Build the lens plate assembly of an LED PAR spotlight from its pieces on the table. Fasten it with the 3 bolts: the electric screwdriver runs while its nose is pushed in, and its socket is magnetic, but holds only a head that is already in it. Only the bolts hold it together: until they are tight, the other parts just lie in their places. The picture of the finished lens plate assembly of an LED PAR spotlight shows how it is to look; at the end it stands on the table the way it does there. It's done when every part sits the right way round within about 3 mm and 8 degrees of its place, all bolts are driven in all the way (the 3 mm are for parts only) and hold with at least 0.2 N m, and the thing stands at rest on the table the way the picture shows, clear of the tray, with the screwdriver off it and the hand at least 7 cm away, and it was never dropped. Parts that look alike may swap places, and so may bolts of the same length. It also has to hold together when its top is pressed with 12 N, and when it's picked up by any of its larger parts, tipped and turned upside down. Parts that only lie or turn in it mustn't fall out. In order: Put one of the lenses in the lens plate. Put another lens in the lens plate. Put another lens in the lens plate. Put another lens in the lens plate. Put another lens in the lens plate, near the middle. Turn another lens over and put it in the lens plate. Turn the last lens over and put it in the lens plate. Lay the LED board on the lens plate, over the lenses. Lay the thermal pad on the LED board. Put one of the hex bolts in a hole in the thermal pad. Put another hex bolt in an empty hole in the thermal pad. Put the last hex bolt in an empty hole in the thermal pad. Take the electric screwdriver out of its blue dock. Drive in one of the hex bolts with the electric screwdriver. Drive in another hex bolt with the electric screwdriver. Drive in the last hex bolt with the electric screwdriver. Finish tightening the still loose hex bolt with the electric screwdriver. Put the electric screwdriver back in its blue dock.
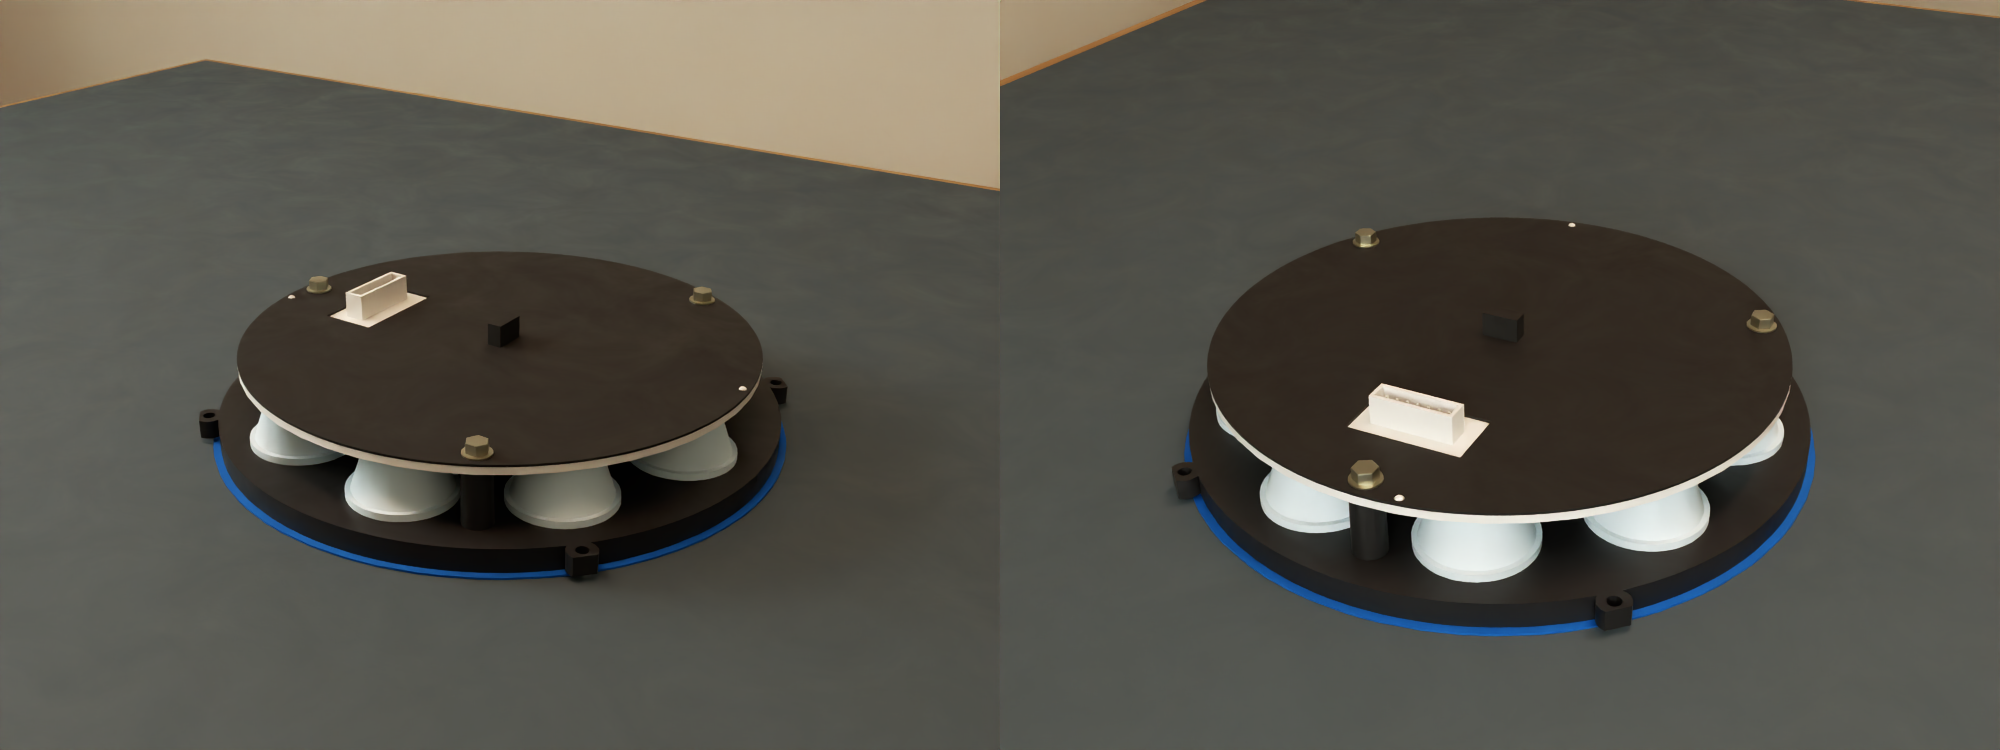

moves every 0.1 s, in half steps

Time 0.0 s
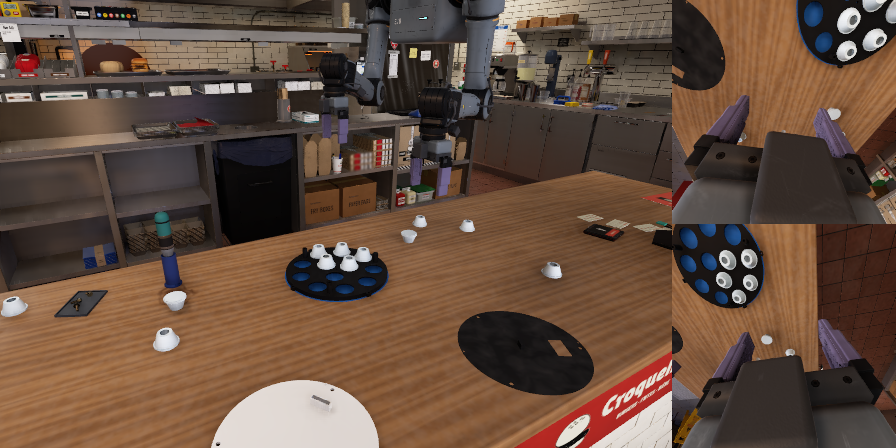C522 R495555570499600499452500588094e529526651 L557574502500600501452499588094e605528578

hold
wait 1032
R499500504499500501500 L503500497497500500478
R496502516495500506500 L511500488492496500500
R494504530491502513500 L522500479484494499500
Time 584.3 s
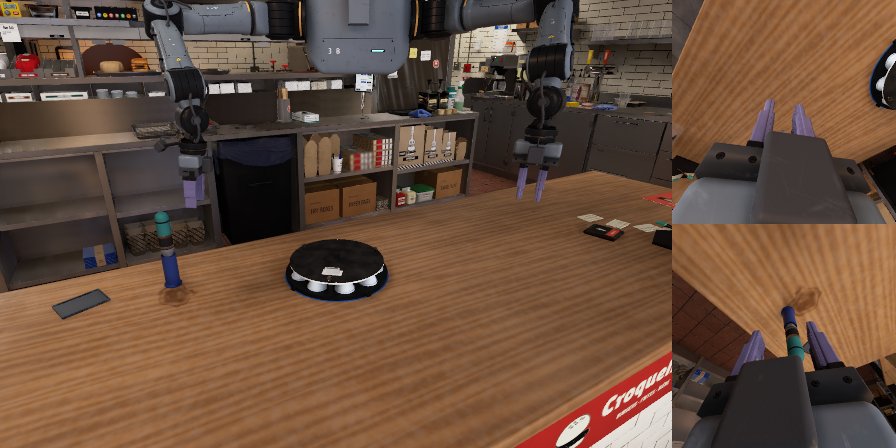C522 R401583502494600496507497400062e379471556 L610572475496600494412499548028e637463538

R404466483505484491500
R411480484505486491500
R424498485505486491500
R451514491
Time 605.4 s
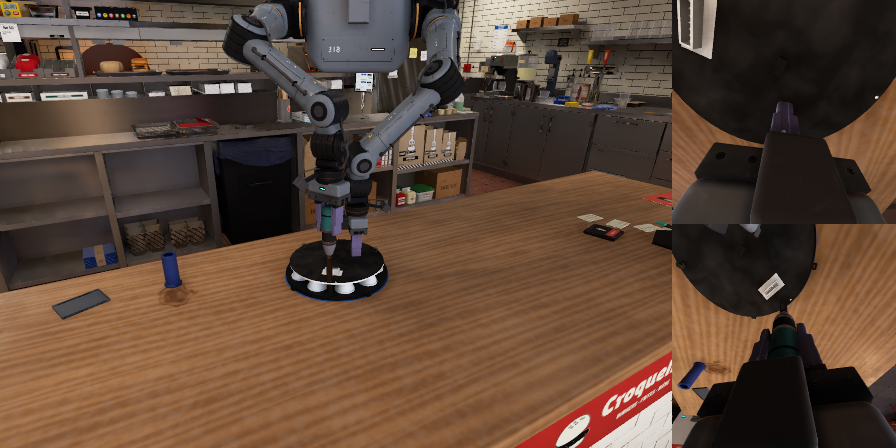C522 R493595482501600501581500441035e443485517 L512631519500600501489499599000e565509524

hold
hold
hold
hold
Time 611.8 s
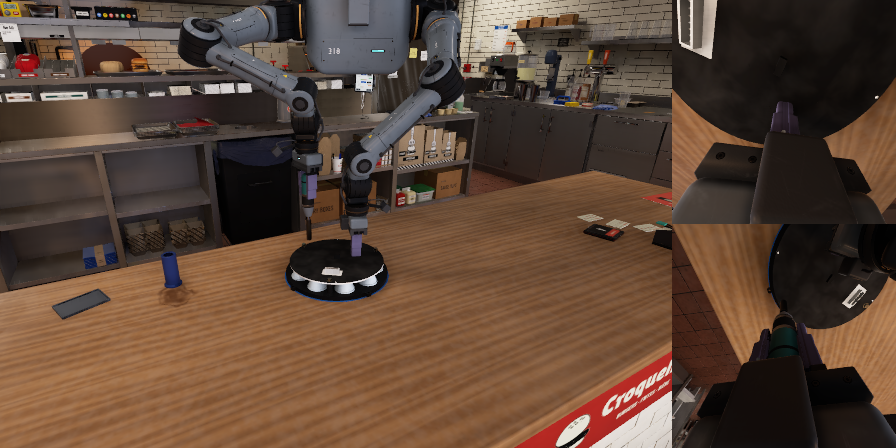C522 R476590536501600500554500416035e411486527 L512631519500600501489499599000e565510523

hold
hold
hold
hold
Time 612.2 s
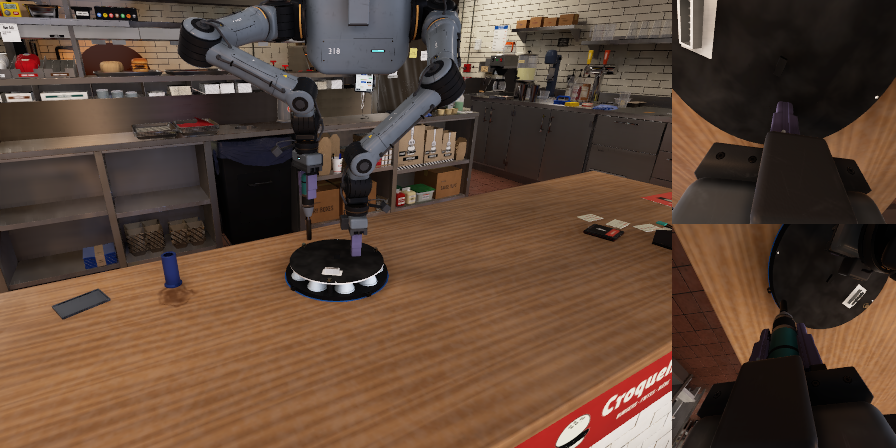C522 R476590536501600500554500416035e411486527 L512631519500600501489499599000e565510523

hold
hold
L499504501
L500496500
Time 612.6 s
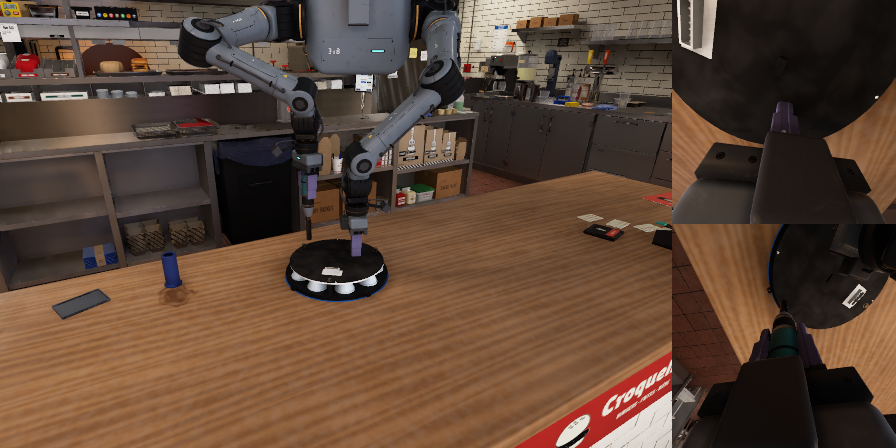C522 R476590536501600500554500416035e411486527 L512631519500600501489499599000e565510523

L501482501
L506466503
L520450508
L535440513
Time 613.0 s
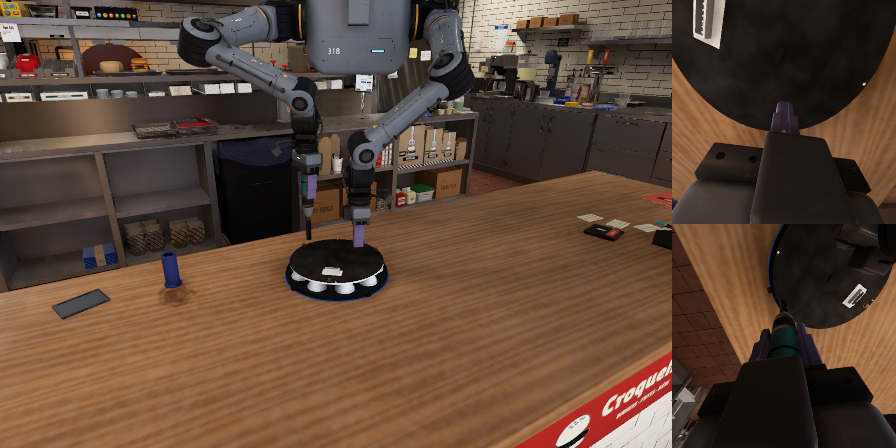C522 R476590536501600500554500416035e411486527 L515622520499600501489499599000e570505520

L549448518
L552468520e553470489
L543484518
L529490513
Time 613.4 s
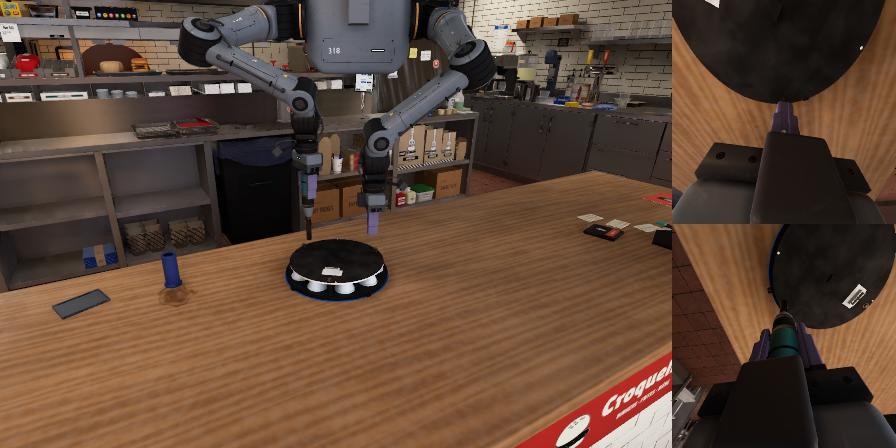C522 R476590536501600500554500416035e411486527 L524615524499600501489499599000e581499518

L515496508
hold
L500500500
hold
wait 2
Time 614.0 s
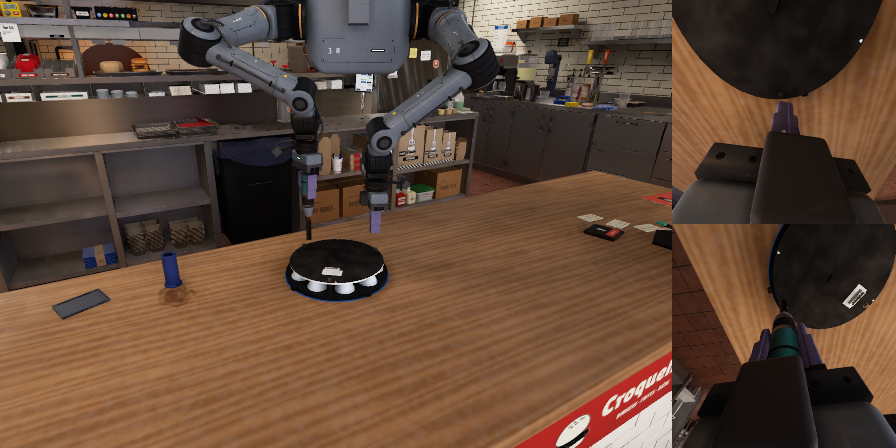C522 R476590536501600500554500416035e411486527 L526615525500600501489499599000e583498518

R497498497501500499500
R488502489505500494500
R478504480511500491500
R469504472514500488500
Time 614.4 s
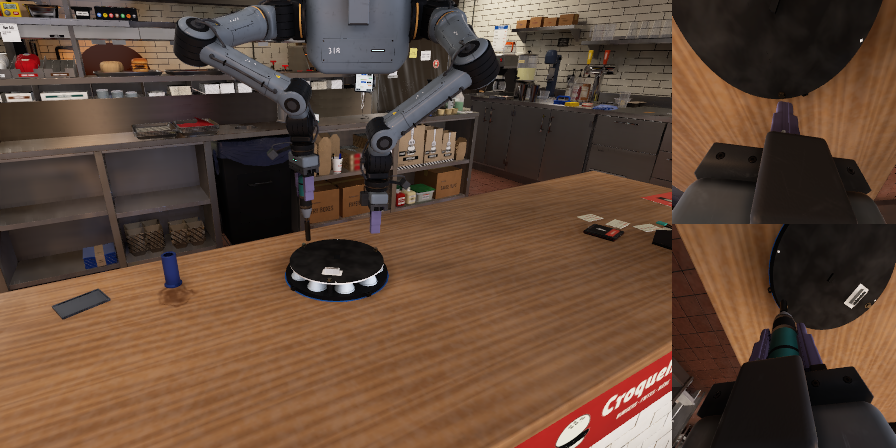C522 R474591534505600505554502416035e406485530 L526615525500600501489499599000e583498518

R469504469515500484500
R467504470515500484500
R469504475513500485500
R481502482509500490500
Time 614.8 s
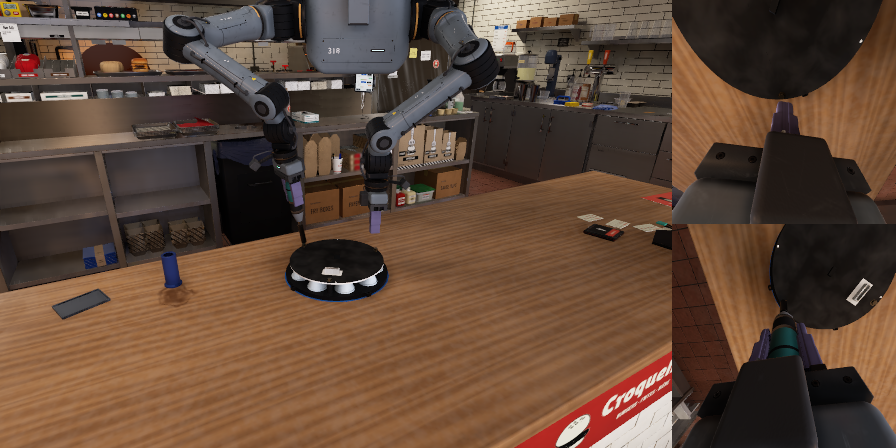C522 R468592528515598515554505416035e398484536 L526615525499600501489499599000e583498518

R490502491
R497502497501500499500
R500502500
R500502500
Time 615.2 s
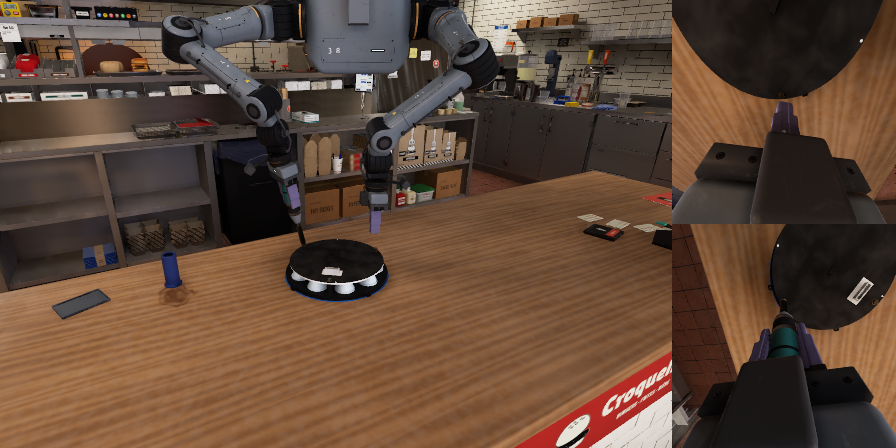C522 R466593526519596518554506416035e397484537 L526615525500600501489499599000e583498518

R500502500
R500502500
R500502500
R501504501
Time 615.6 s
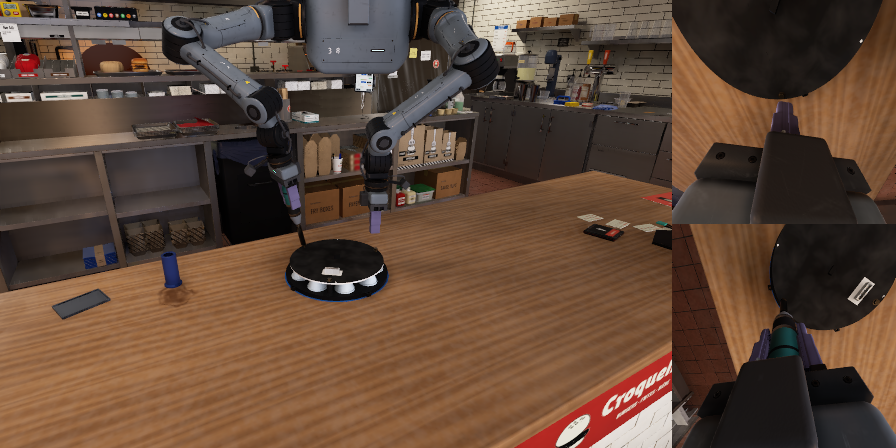C522 R466593526519596519554506416035e397484537 L526615525500600501489499599000e583498518

R501508501
R503510503
R503510503
hold
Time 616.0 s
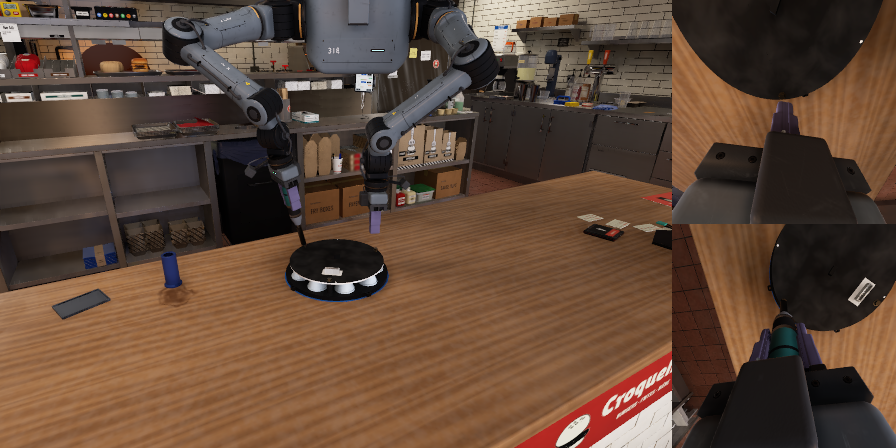C522 R466594527519596519554505416035e397485537 L526615525500600501489499599000e583498518

R500508503
hold
hold
R497502506499500504500
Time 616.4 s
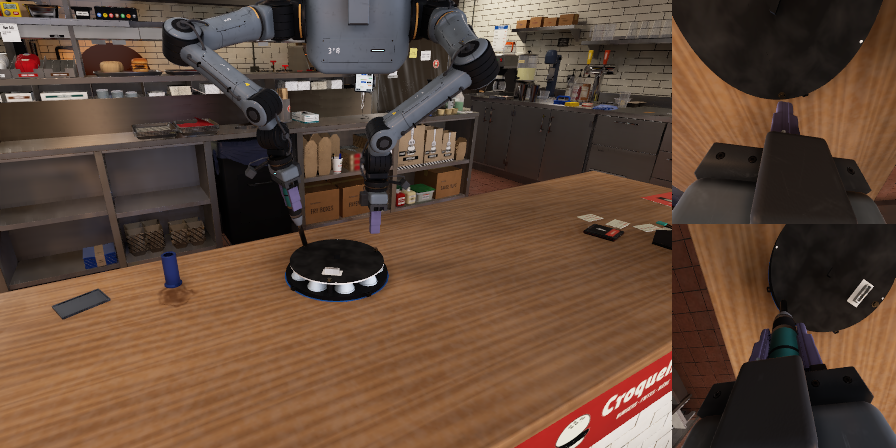C522 R467595526520596519554505416035e397485537 L526615525500600501489499599000e583499518

R500498508496500507500
R506500514492500512500
R512502519489500515500
R515502522489500515500e530502476
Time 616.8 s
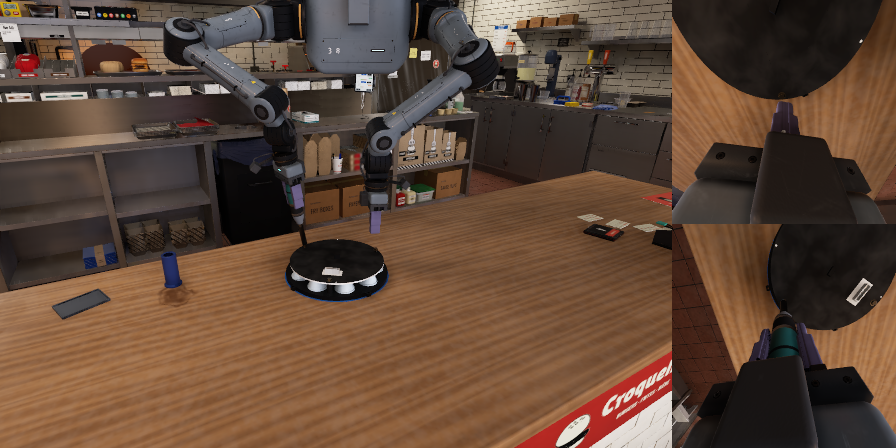C522 R468594528514598513554503416035e399485536 L526615525500600501489499599000e583499518

R515502522489500515500
R517500523489500515500
R515500522488500513500
R512502516492500512500
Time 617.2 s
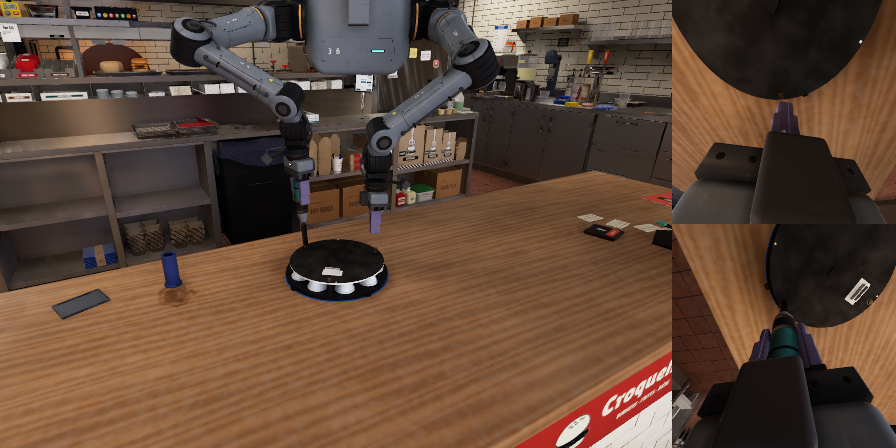C522 R472593532506600504553500415035e405486531 L526615525500600501489499599000e583499518

R509502511498500509500
R503506506
R499508504
R496510504501500501500
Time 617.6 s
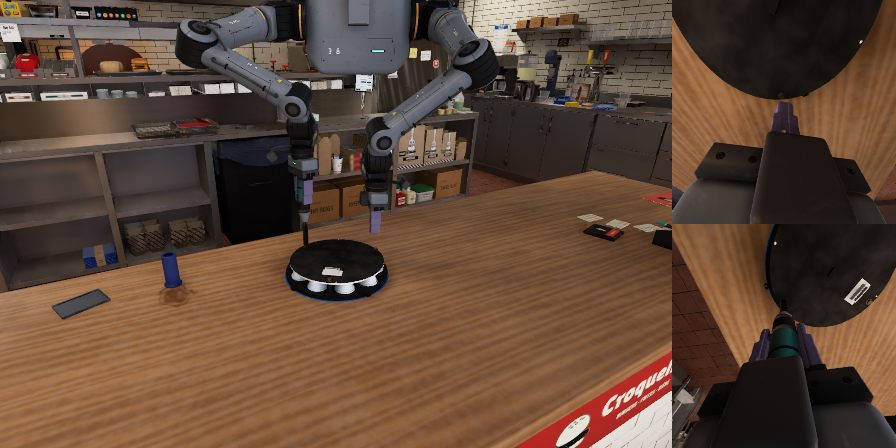C522 R473593533502600500553499415035e409487529 L526615525500600501489499599000e583499518

R496510504
R497510503
R497510503
hold
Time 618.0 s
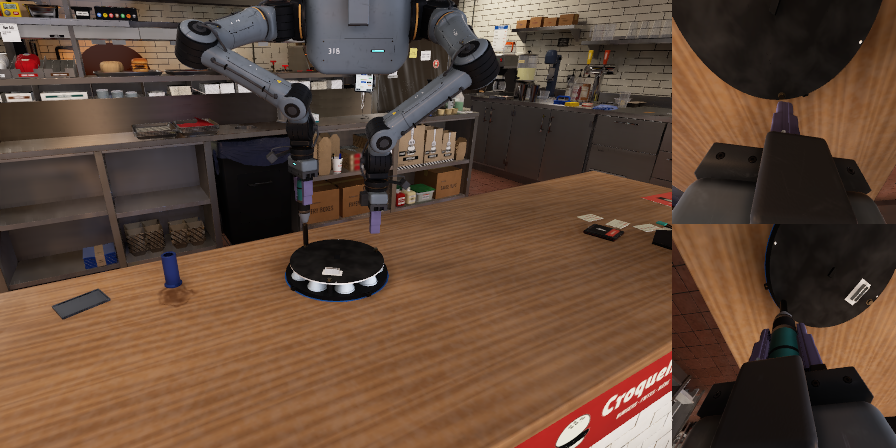C522 R473594533502600501553500415035e409487529 L526615525500600501489499599000e583499518

hold
hold
hold
hold
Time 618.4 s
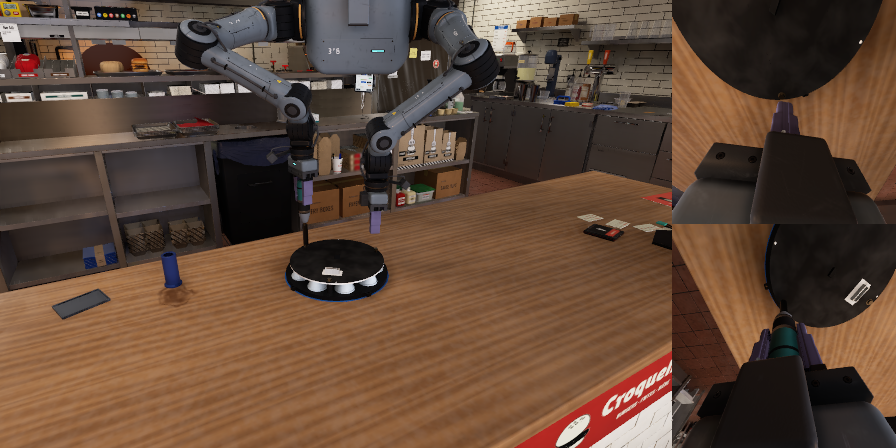C522 R473594533502600501553500415035e409487529 L526615525500600501489499599000e583499518

hold
hold
hold
hold
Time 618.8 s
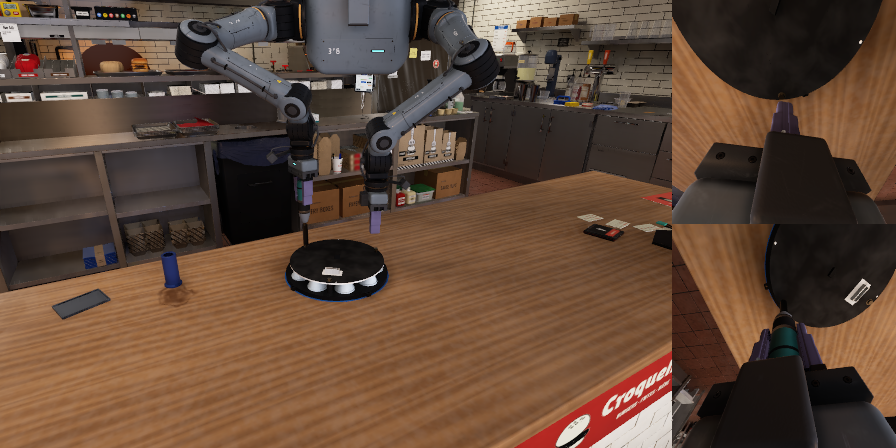C522 R473594533502600501553499415035e409487529 L526615525500600501489499599000e583499518

hold
hold
hold
hold
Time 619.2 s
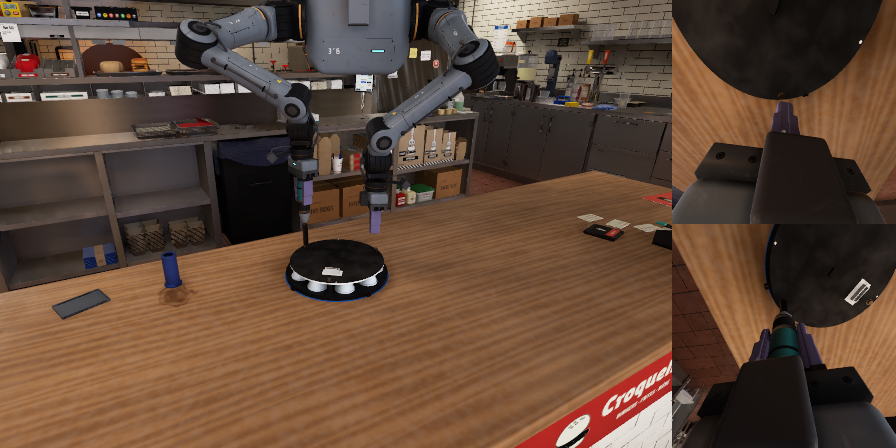C522 R473594533502600501553500415035e409487529 L526615525500600501489499599000e583499518

hold
hold
hold
R496504504
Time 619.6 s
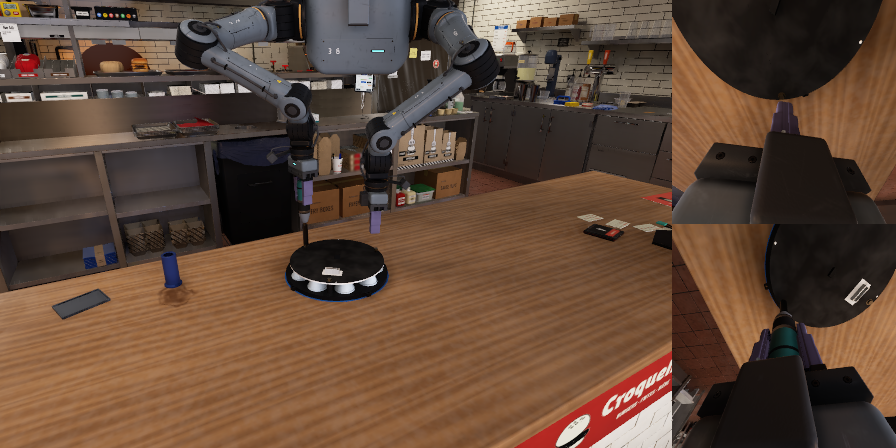C522 R473594533502600501553499415035e409487529 L526615525500600501489499599000e583499518

R496494504
R496486504
R497482503
R504480501
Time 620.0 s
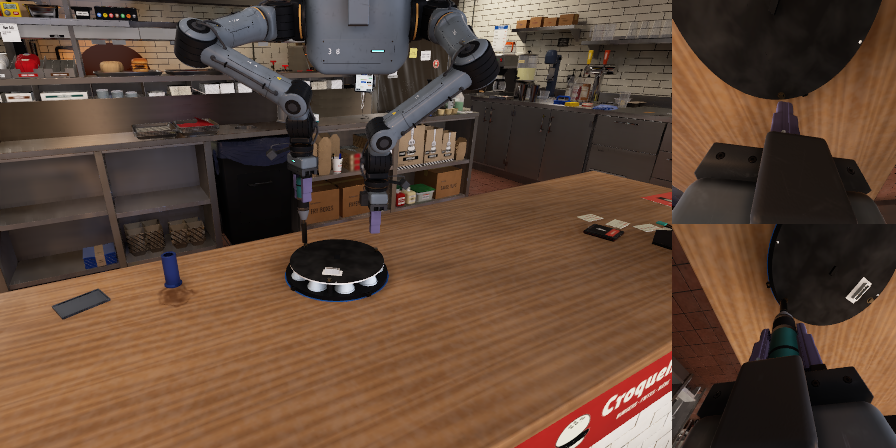C522 R473592534501600501553500415035e408486529 L526615525500600501489499599000e583499518

R509482502
R513490509
R516496512
R513498509
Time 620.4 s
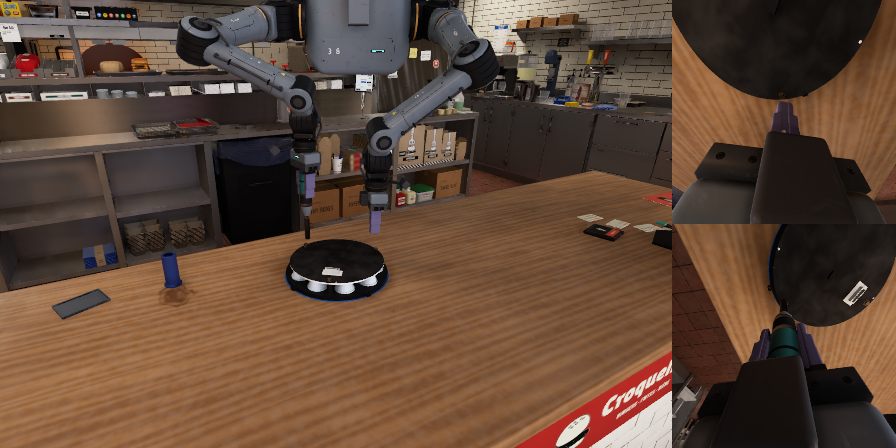C522 R475589535501600501553500416035e410485528 L526615525500600501489499599000e583499518

hold
hold
hold
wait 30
R501498499
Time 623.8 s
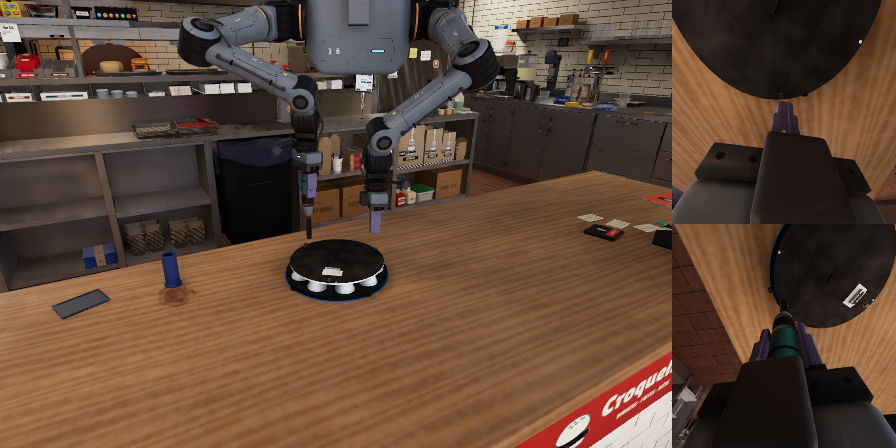C522 R476589536501600501553500415035e411486527 L526615525500600501489499599000e583499518

R505502491503500506500
R509504484508500512500
R516506477511500515500
R516508474512500516500
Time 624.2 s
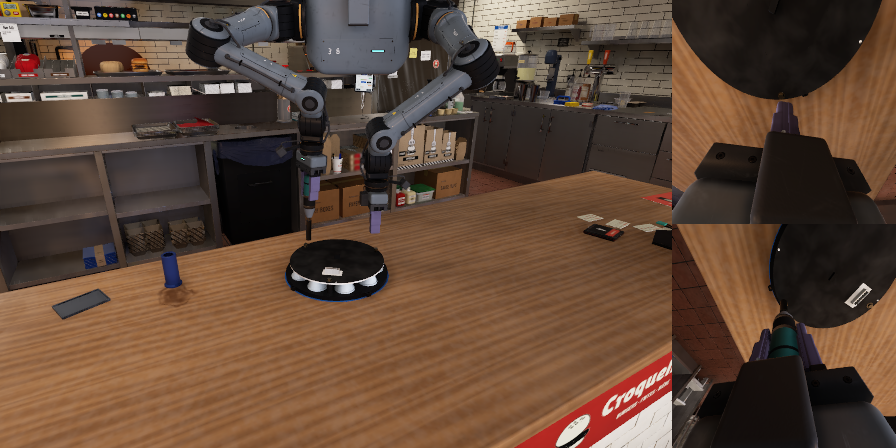C522 R478590533494600506553509416035e419486523 L526615525500600501489499599000e583499518

R513508477512500516500e568498476
R513506480511500515500e567490477
R509504484508500512500e554486482
R505502491
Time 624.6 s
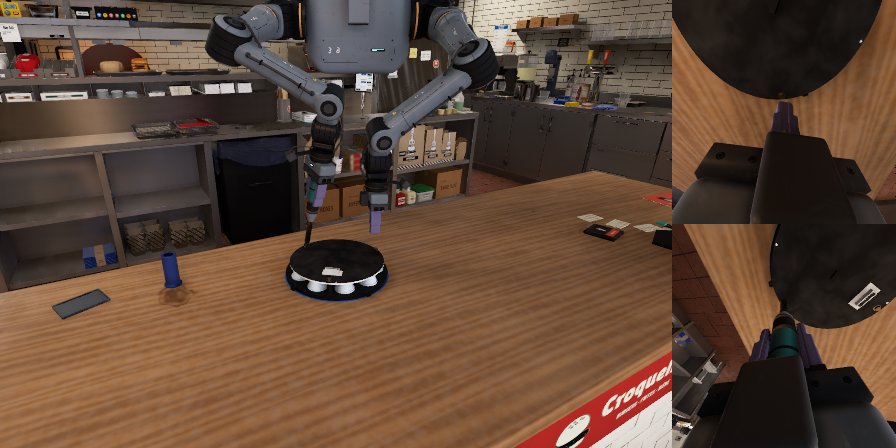C522 R481592528482597514551522417035e433485519 L526615525500600501489499599000e583498518

R501500496500500503500e514492494
R499502499
hold
R497502500
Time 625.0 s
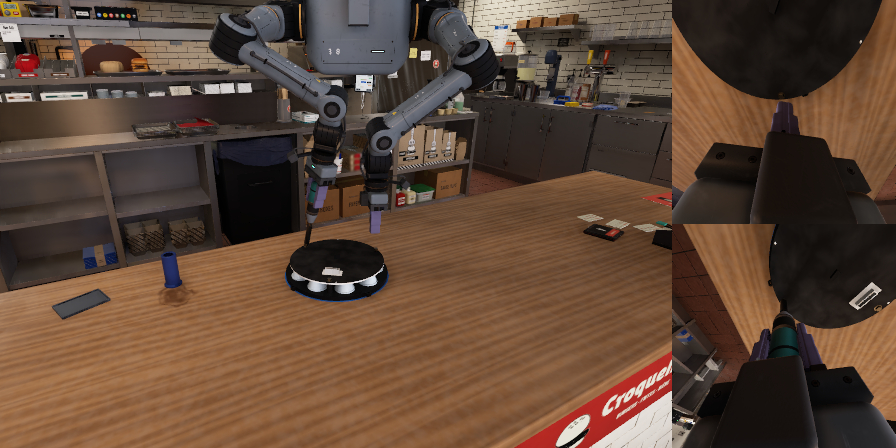C522 R481593528481597514551522417035e435484518 L526615525500600501489499599000e584499518

R497504500
R500504500
R500504500
R499506501500500500500
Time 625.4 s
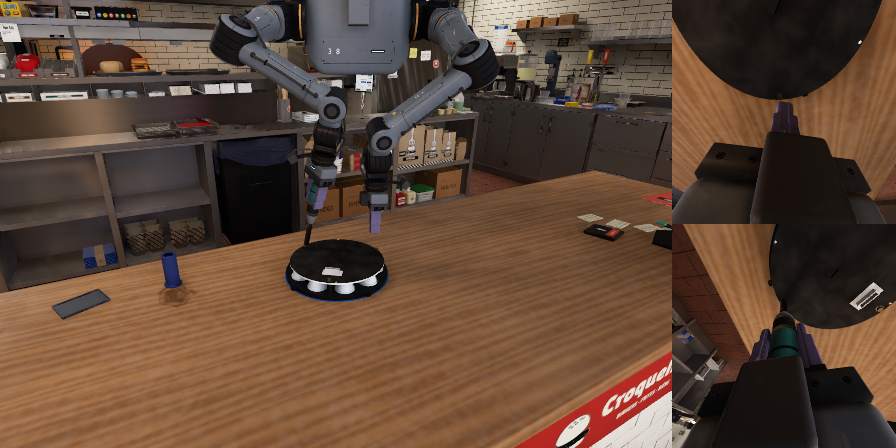C522 R481594528481597515551523417035e435485518 L526615525500600501489499599000e584499518

R496510502
R496510502
hold
hold
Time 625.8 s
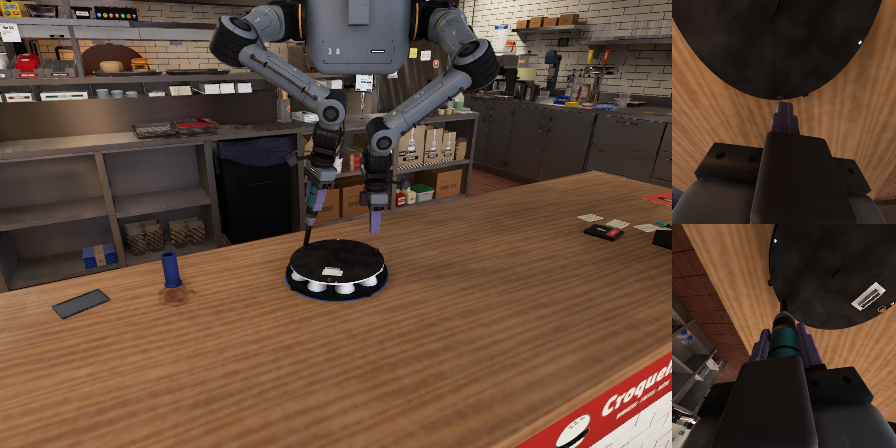C522 R480595528481597515551523417035e435486518 L526615525500600501489499599000e584499518

hold
hold
R499500501500500497500
R497498503498500496500
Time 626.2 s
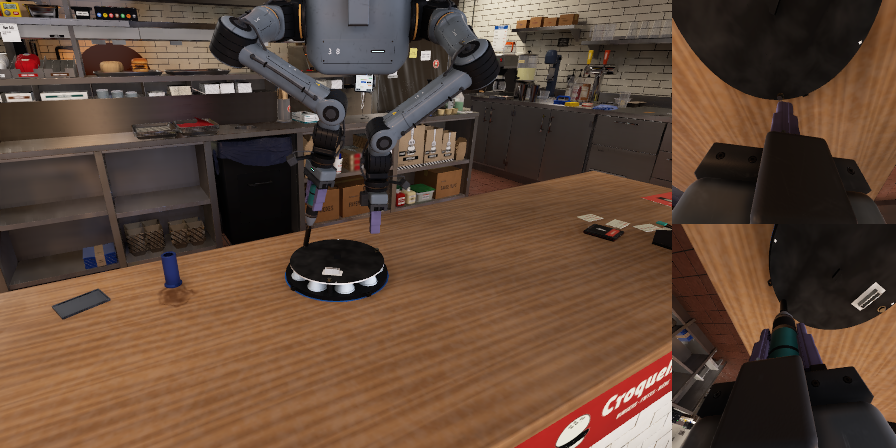C522 R480595528481597515551522417035e434486518 L526615525500600501489499599000e584499518

R492498509494500492500
R485498513492500488500e446504518
R482496514492500485500
R479498514492500485500
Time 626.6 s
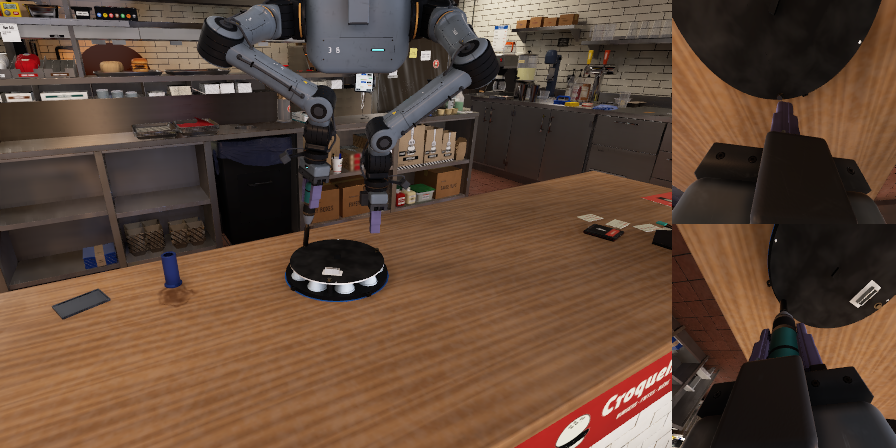C522 R477594530489599509553513416035e424486521 L526615525500600501489499599000e583498518

R481498515489500485500
R481496515491500486500
R485496511494500489500
R489496506497500492500
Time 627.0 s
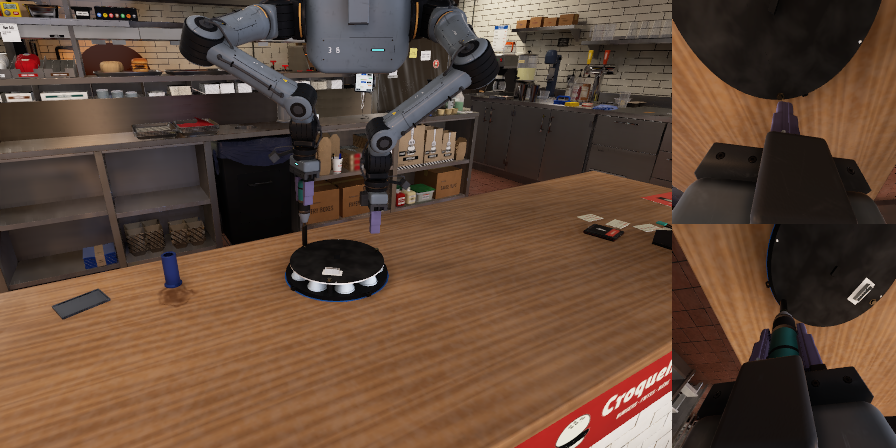C522 R473594533499600502554502416035e412485527 L526615525499600501489499599000e583498518

R494500503498500496500
R499502501
R501504501
R501506501
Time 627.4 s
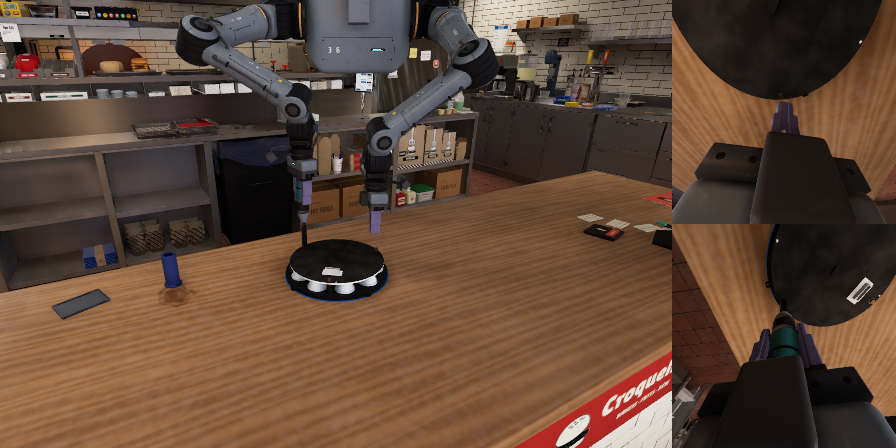C522 R473594533501600501554500416035e410485528 L526615525500600501489499599000e583498518

R501508501
R501508501
hold
R501506501
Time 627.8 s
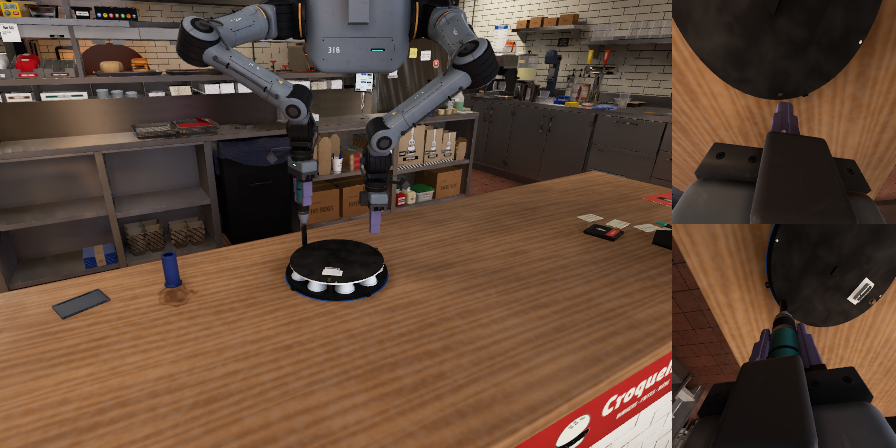C522 R473594533501600501554501416035e410486528 L526615525500600501489499599000e583498518

hold
hold
hold
hold
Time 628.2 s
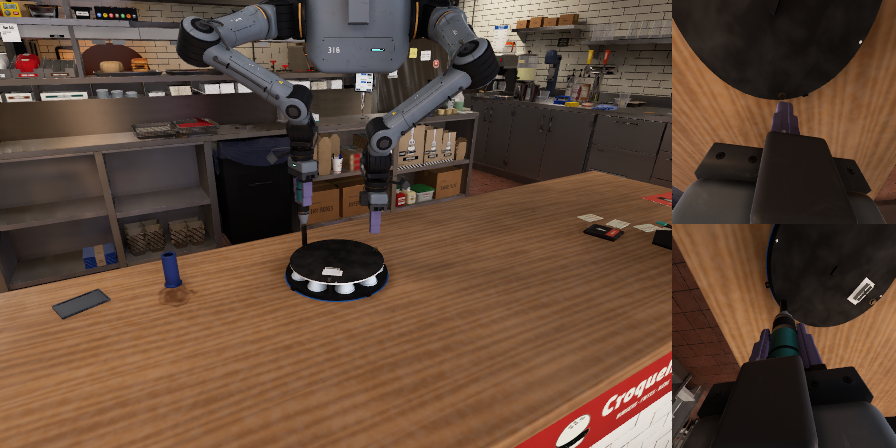C522 R473595533500600501554501416035e410486528 L526615525500600501489499599000e583498518

hold
hold
hold
hold
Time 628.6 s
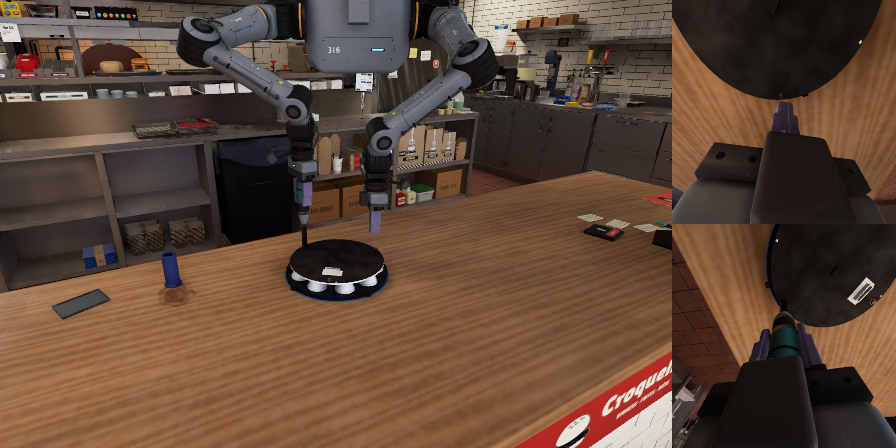C522 R473595533500600501554501416035e410486528 L526615525500600501489499599000e583498518

hold
hold
hold
hold
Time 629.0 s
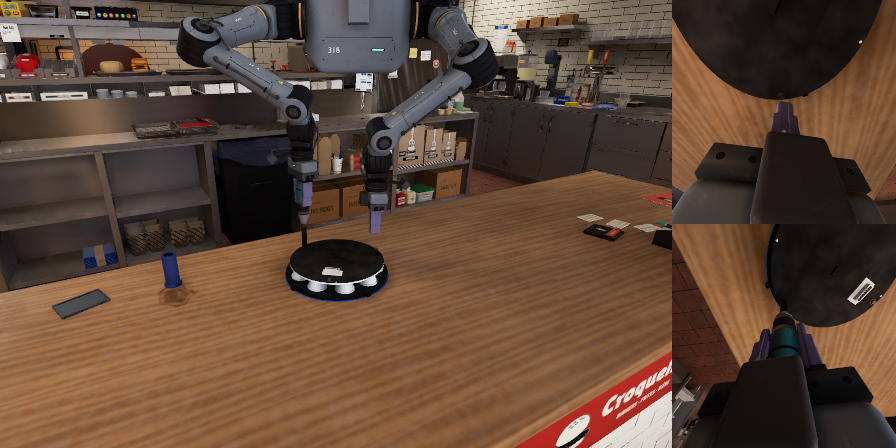C522 R473595533500600501554501416035e410486528 L526615525500600501489499599000e583498518

hold
hold
hold
hold
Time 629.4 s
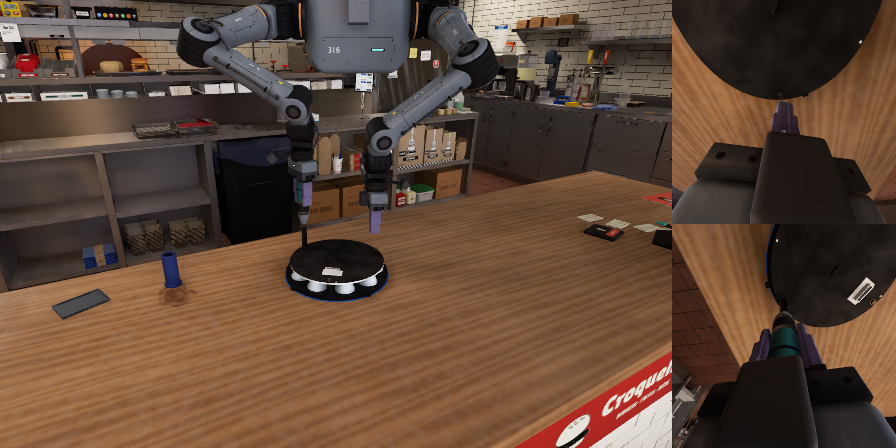C522 R473595533500600501554501416035e410486528 L526615525500600501489499599000e583498518

hold
hold
hold
hold
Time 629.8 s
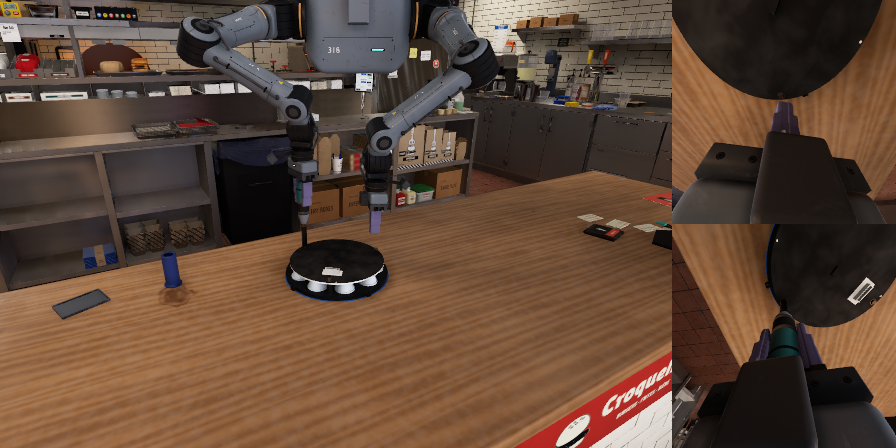C522 R473595533500600501554501416035e410486528 L526615525500600501489499599000e583498518

hold
hold
hold
hold
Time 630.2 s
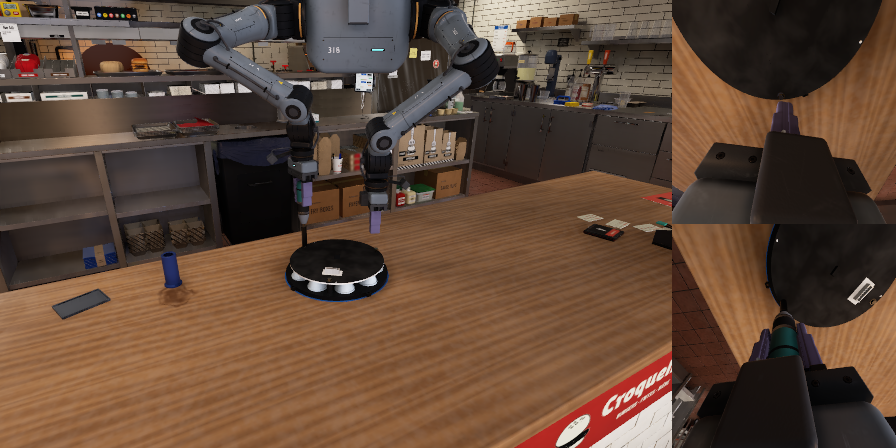C522 R473595533500600501554501416035e410486528 L526615525500600501489499599000e583498518

hold
hold
hold
hold
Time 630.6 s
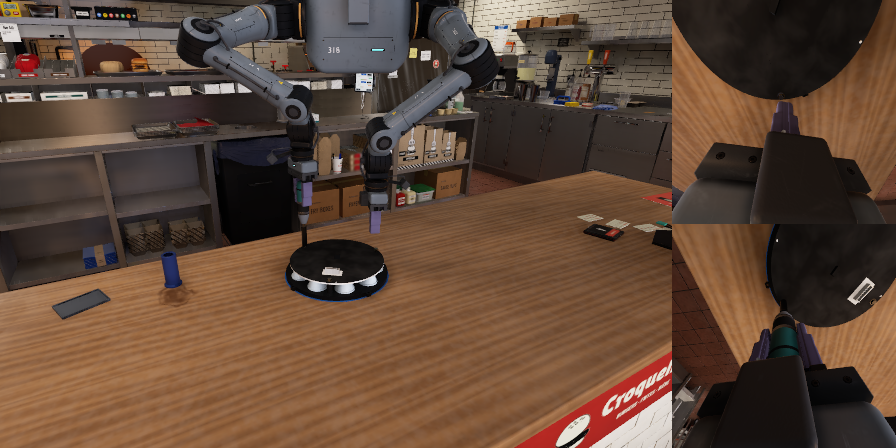C522 R473595533500600501554501416035e410486528 L526615525500600501489499599000e583498518

hold
hold
hold
hold
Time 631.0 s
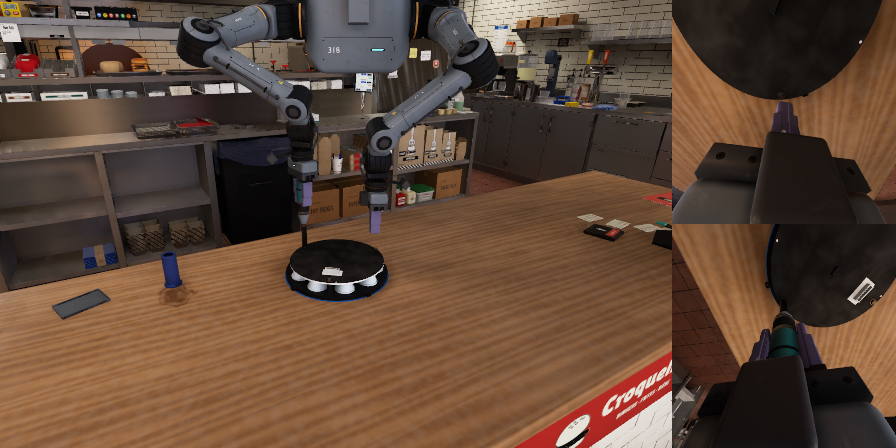C522 R473595533500600501554501416035e410486528 L526615525500600501489499599000e583498518

hold
hold
hold
hold
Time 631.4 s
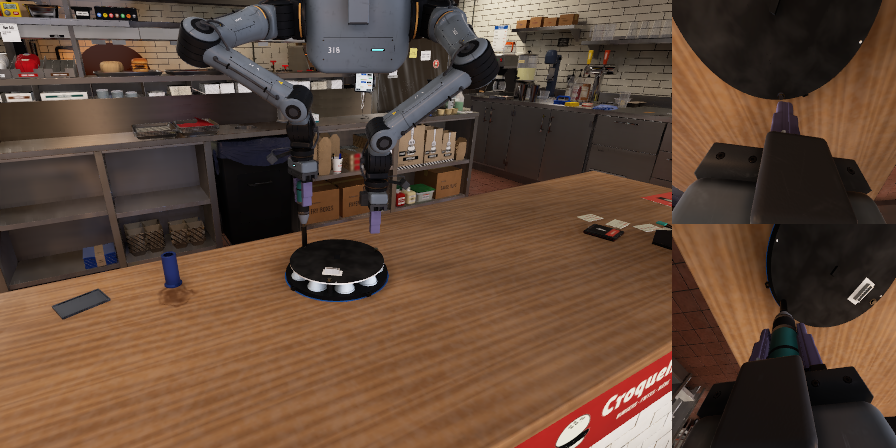C522 R473595533500600501554501416035e410486528 L526615525500600501489499599000e583498518

hold
hold
hold
hold
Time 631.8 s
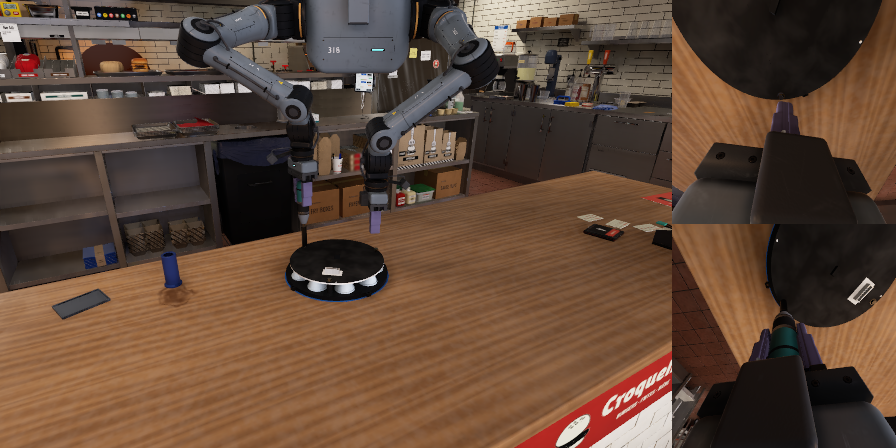C522 R473595533500600501554501416035e410486528 L526615525500600501489499599000e583498518

hold
hold
hold
hold
